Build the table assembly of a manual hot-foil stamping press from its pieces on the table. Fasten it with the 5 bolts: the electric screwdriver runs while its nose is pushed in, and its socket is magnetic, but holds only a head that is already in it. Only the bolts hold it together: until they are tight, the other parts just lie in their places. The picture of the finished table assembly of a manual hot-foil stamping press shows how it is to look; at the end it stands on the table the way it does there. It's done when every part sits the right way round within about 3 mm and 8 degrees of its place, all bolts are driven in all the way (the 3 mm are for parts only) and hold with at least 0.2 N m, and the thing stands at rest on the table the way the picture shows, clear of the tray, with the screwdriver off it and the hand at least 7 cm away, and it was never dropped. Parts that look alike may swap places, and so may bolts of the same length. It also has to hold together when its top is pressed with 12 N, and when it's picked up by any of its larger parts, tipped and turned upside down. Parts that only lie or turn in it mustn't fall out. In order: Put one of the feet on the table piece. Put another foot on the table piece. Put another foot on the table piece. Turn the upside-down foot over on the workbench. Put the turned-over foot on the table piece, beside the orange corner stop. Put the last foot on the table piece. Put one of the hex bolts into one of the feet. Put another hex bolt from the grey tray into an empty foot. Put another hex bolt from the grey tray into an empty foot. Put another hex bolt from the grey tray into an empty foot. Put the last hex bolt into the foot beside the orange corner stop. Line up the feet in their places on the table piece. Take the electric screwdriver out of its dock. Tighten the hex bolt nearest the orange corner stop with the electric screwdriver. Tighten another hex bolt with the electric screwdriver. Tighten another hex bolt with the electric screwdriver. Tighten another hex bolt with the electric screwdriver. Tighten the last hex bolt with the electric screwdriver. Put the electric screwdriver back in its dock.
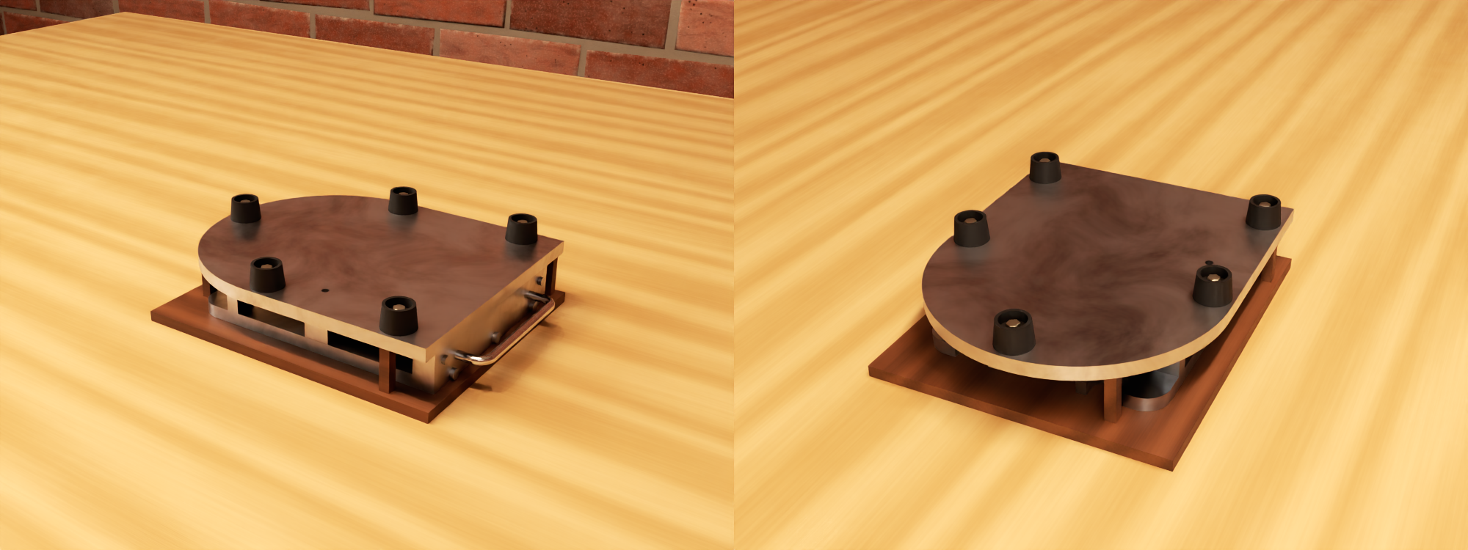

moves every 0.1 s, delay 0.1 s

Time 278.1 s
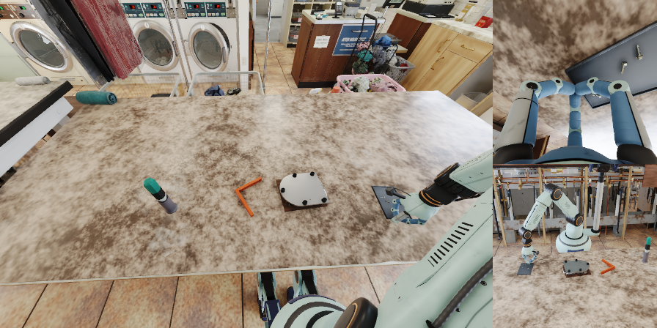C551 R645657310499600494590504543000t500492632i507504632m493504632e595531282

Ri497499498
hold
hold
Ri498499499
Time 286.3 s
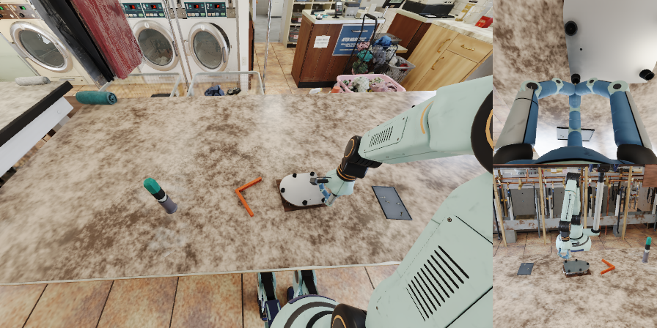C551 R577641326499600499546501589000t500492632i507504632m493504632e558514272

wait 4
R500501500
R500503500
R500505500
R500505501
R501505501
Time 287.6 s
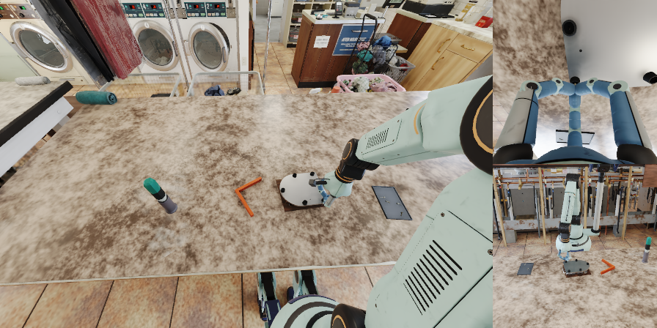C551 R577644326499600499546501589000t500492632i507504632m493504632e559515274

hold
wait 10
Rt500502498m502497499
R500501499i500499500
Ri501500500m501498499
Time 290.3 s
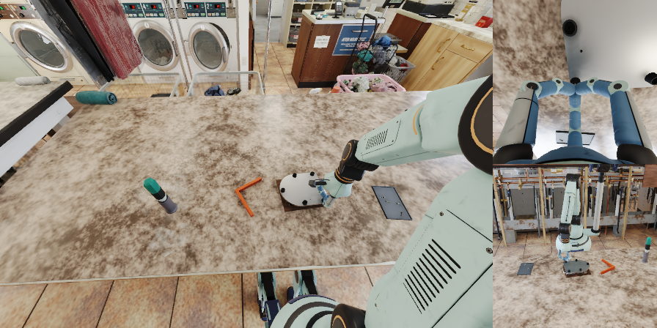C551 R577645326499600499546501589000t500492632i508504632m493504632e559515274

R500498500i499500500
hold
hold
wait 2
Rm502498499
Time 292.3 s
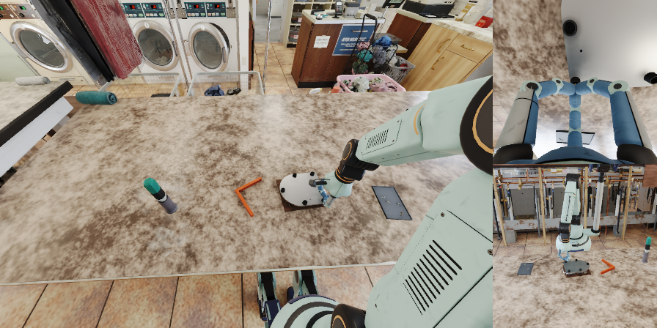C551 R577645326499600499546501589000t500492632i508504633m494504633e559515274

R500501500
R500501500
R500501500
R500501500
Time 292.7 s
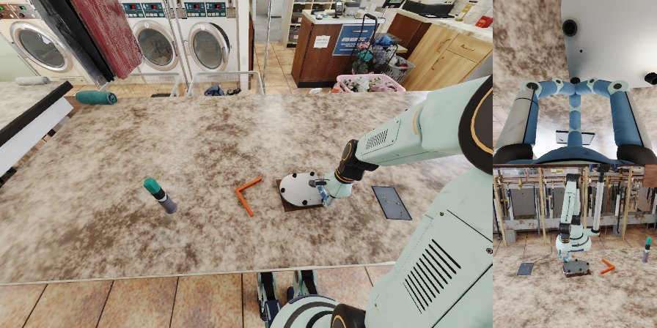C551 R577645326499600499546501589000t500492632i507504633m494504632e559515274

R500501500i498499498
R500501501m502499499
hold
R500501500
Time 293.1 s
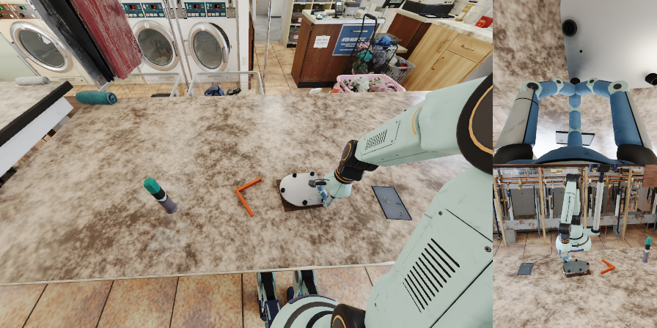C551 R577645326499600499546501589000t500493632i507504632m494503632e559515275

hold
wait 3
Ri499499500
Ri499500500m501500500
Rt500498500i502501500m498501500
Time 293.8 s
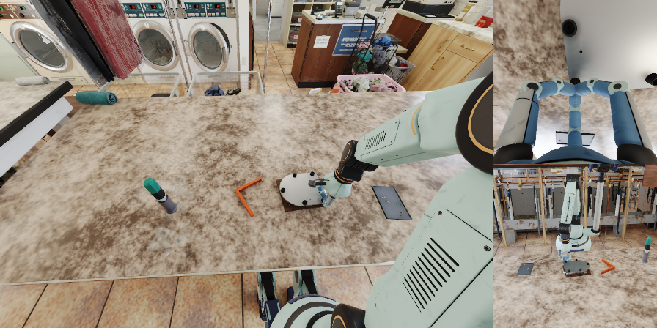C551 R577646326499600499546501589000t500493632i507504632m495503632e559515275

hold
hold
Rt500499500m498501500
Rt500499501m498501501
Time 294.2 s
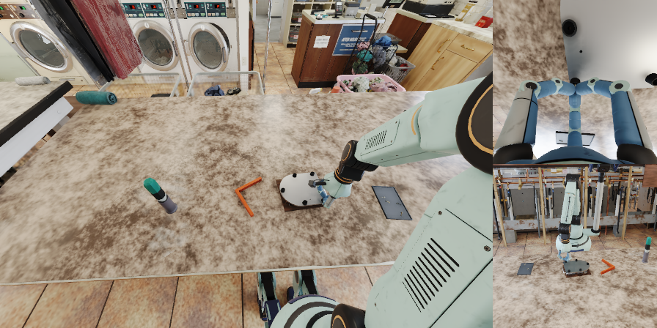C551 R577646326499600499546501589002t500491632i508505632m493504631e559515275

Rt500499501i500500501
Rt500497501i502501501m497501501
hold
hold
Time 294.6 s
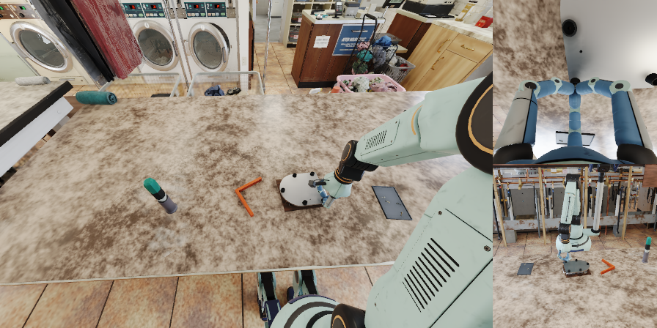C551 R577646326499600499546501589005t500489633i509506633m491505632e559515275

hold
Rt500498500i501501500m498501500
hold
R500498500m499501500
R499496500i501500500
R499493500
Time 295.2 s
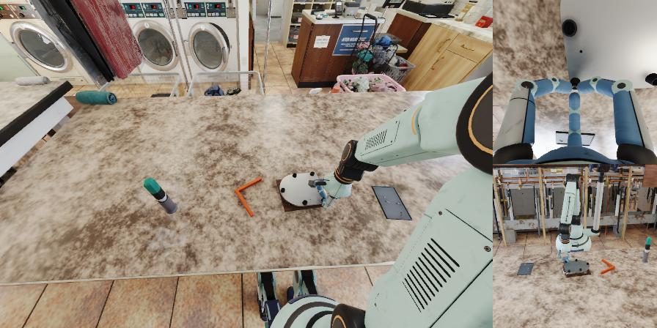C551 R577645326499600499546501589011t500486633i511507633m488506633e559515274

R500491500
R500492500t500498500i502501500m498502500
R500494500
R500497500m498501500
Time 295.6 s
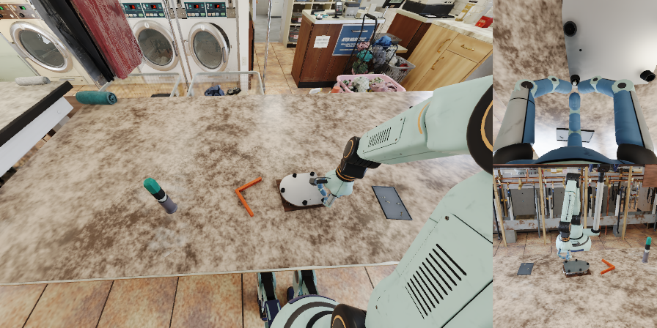C551 R577642326500600499546501589013t500485633i512507633m488507633e558514272

hold
hold
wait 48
R503498500
R508496501
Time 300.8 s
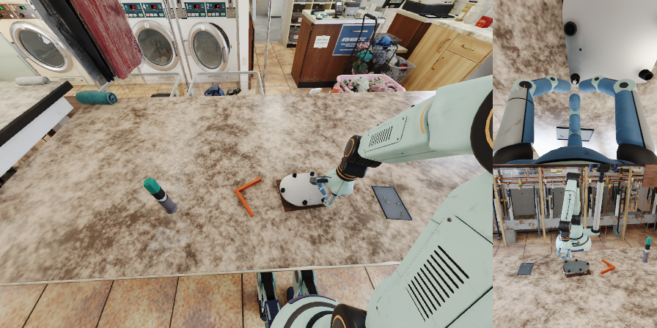C551 R577641326499600499546501589015t500484633i513508633m486508633e558514271

R516493501500501499500
R525492500499502498500
R533494500499504497500
R541497500498507496500
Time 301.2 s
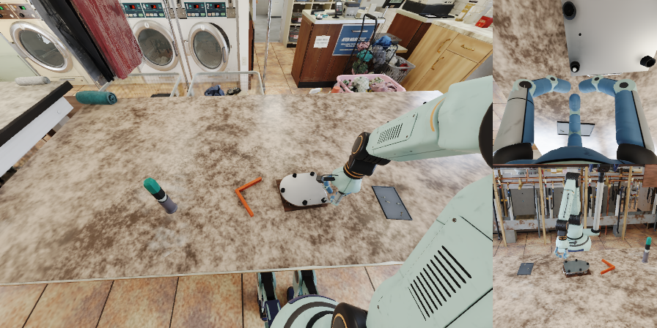C551 R585638326501600498548501588015t500484633i513508633m486508633e560514271

R545498500498509494500
R546498500498509493500
R547499500498509493500
R546500500498509493500
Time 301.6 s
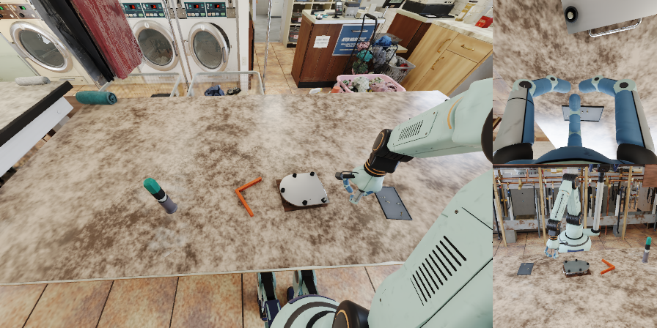C551 R605637326508600495559499581015t500484633i513508633m486508633e566516275

R546501501499509493500
R546501501499509493500
R547501502499510492500
R548501502499510492500
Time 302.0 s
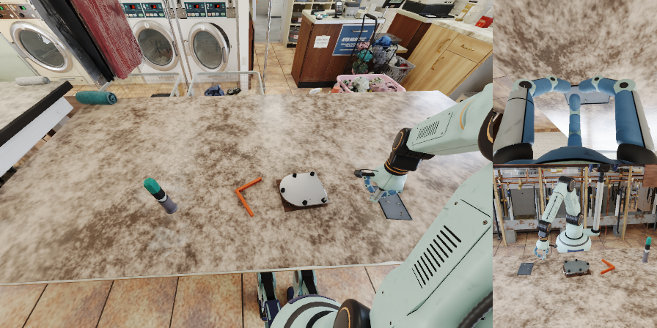C551 R625638326516598491569495572015t500484633i513508633m486508633e574521280

R547503501500509493500
R546505500500508493500
R541511500500506493500
R535517500500505495500
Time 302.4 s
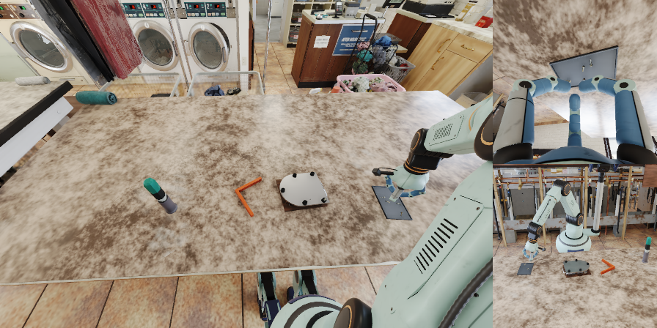C551 R645639326524596488577489563015t500484633i513508633m486508633e583527285

R526521500500503497500
R518520500
R510516500
R506512500
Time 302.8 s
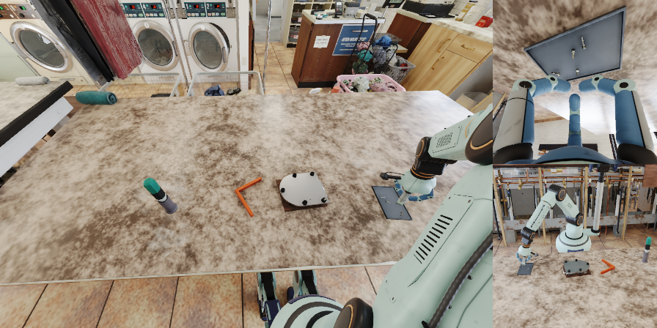C551 R656648326527595486579487560015t500484633i513508633m486508633e590533289

R504507500
R502504500
hold
hold
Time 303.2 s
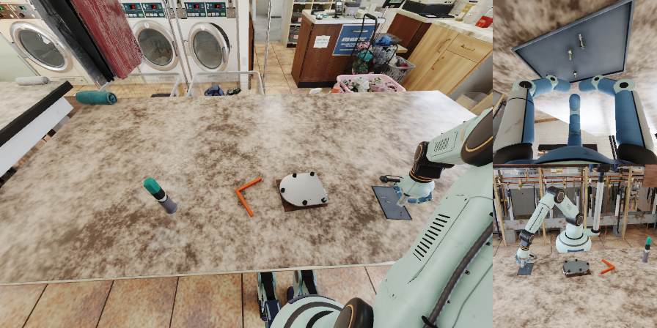C551 R657651326527595487579486560015t500484633i513508633m486508633e591535289

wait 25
R500501500
R500504500
R499506500500499500500
R499506500
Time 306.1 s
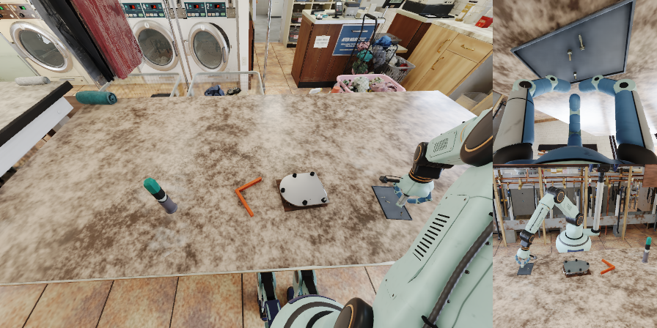C551 R657652326527595487579486560015t500484633i513508633m486508633e591535290

R500505500500499500500
R501505500500498500500
R501505500
R500506500
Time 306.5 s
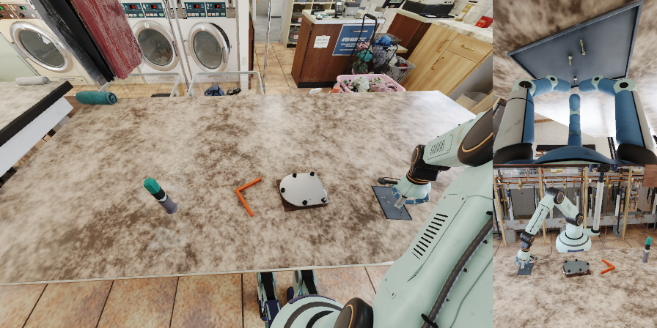C551 R657654326527595487577486562015t500484633i513508633m486508633e592536290

R500506500
R500505501
R500504501
R500503500
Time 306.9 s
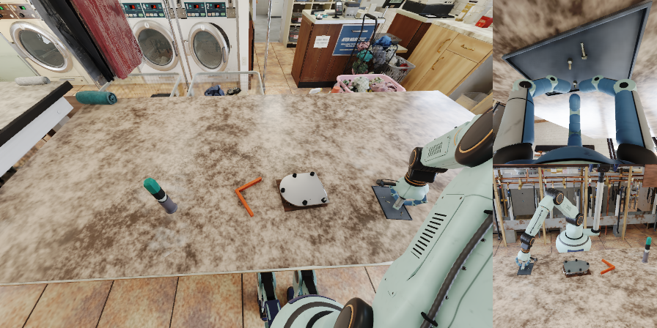C551 R657656326527595487577486562015t500484633i513508633m486508633e593537291

R500503499
R499503499
hold
R500502500
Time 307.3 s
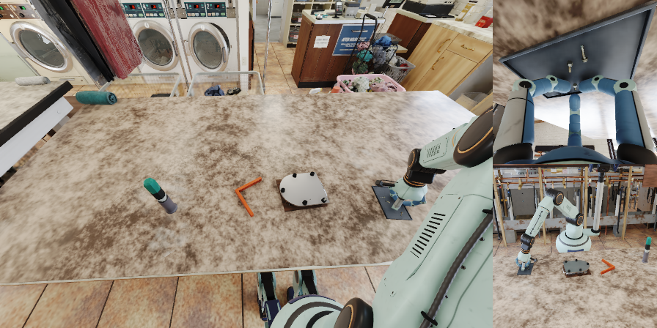C551 R657657326528595487577486562015t500484633i513508633m486508633e593538292

R500503500
R500500500
Ri501501500
hold
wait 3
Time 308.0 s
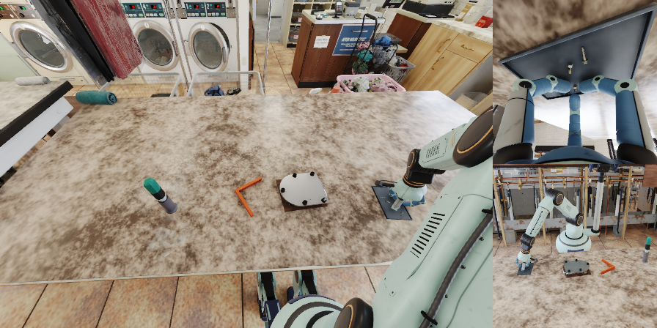C551 R657658326528595487577486562016t500484633i514508632m486508633e593538292

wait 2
R500501500
R500503500t500504500i497498500m503498500
Rt500505500i496497500m504498500
Rm504498500
Rt500504501i497498501m505498500
Rt500504501i497498501m505497500
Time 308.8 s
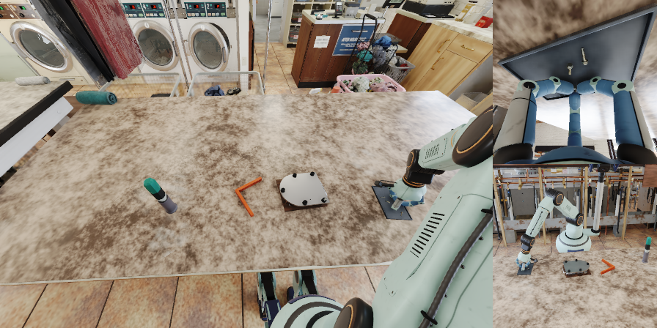C551 R657658326527595487577486562006t500490632i510506632m490506633e593538292

Rt500502501i499499501
Rt500498500i501500500m504497500
Rt500502498i498498498m502499498
Rt500504497i496497496m503498497
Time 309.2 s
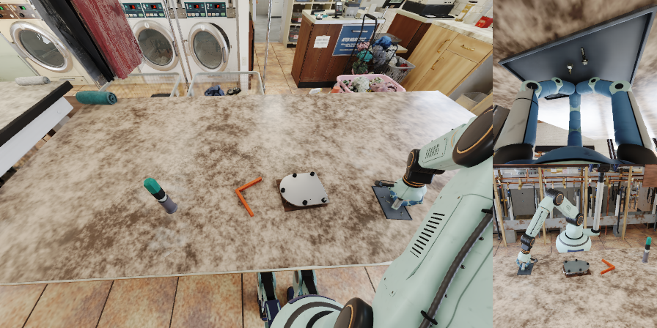C551 R657658326528595488577486562002t500490633i509506633m494504633e593538292

Ri495497497
hold
Ri496497498
hold
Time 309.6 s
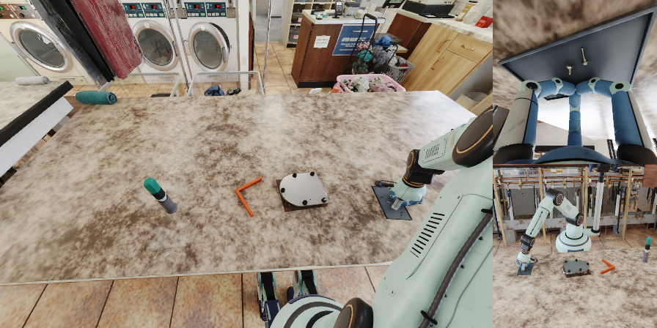C551 R657658326528595487577486562001t500492632i508506632m494503631e593538292

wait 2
R500501500
R500496500m501499500
R500491500
R500487500500499500500m502499499
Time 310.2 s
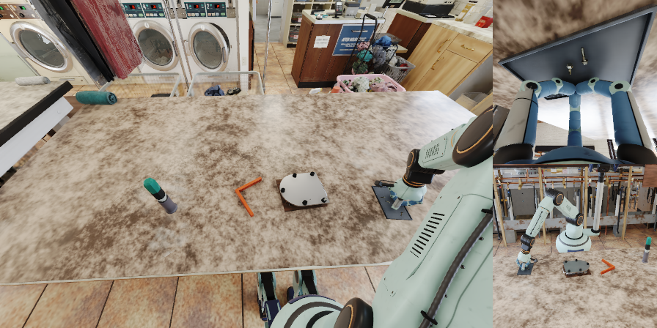C551 R657657326528595487577486562000t500492632i508505632m494503631e592537291

R498486500500499501500
R495490500500498503500
R492496500500497506500
R488499501501496510500
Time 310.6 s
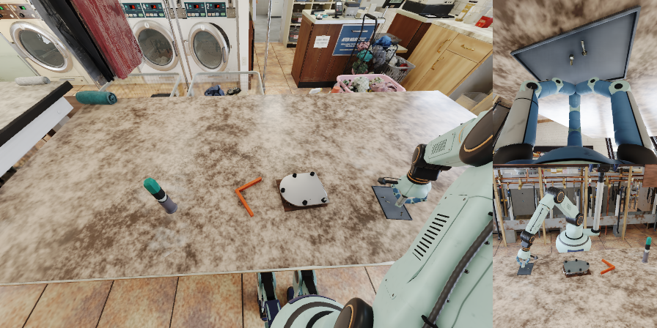C551 R655652326525596488576488564000t500492632i508505632m494503632e591535289

R484500502502494513500i496498497
R481500501503492515500
R480500500503492517500
R479500500504492517500
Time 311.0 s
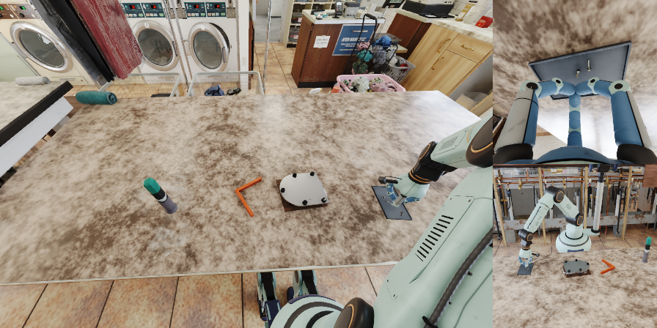C551 R647652327507600493571501571000t500492632i508505632m494503632e593534288

R479500500504492517500
R479500500504492516500
R481501500504493515500
R484501500504494513500
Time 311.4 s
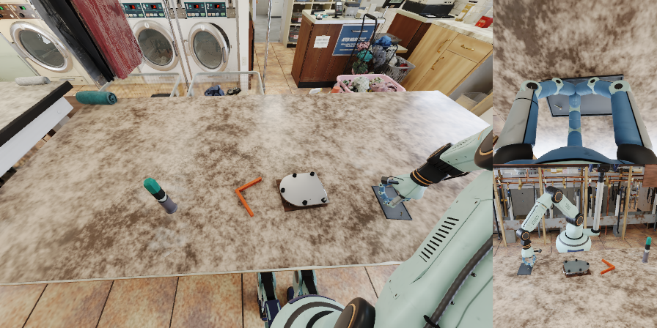C551 R638652327483599498560512579000t500492632i508505632m494503632e595535287

R489502500503495510500
R495504501502497507500
R499505501502499506500
R501506500501500505500
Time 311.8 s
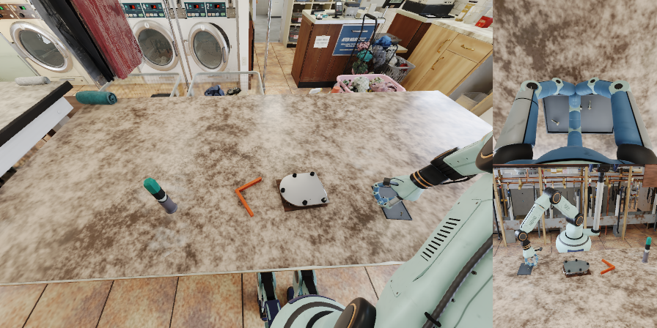C551 R633653327470596501554516583000t500492632i508505632m494503632e598538287

R502505499500500504500
R502504500m503500499
R502503500500500501500
R502501500
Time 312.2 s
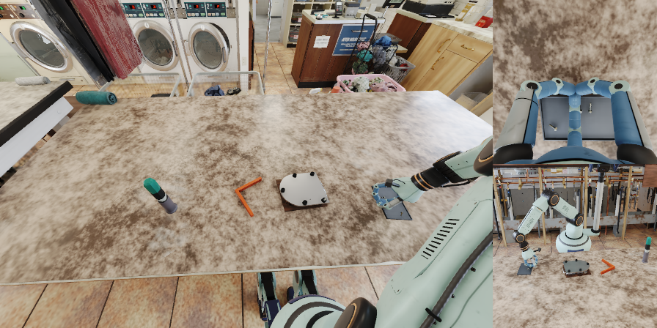C551 R634655327466594501553518583000t500492632i508505632m494504632e601541288

R503501499
R504501499
R505500500
R505500500500500498500
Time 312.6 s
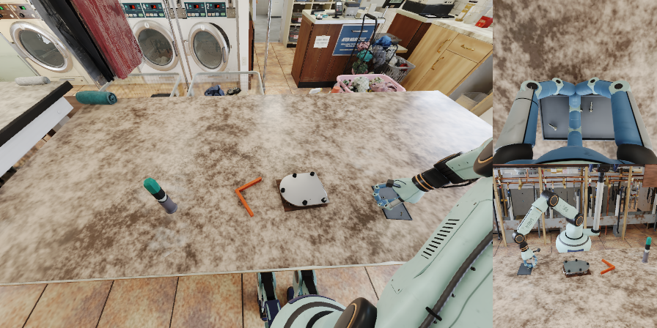C551 R635655327466594501553518583000t500492632i508505632m494504632e602541288

R504500500500500495500
R502499500500500492500
R501499501499500489500
R501500501499500488500
